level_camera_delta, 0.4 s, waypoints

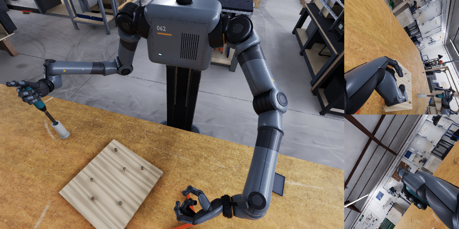R -524 460 469, 67 -23 -71, -75 -18 -64, 0, tips 69 94 79, 24 39 78, 6 34 73, -12 28 64. L 34 593 152, -81 -5 58, 54 -46 71, 10, tips 17 -28 107, 26 -65 109, 6 -44 74, -13 -40 67. Base. Camera 1542, 1 76 65, 100 -2 0

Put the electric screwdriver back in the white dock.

R501549499500500500500t498502500i500499495m500501494r500503494 L500500500500500500499t500500500i500500500m500500500r500500500
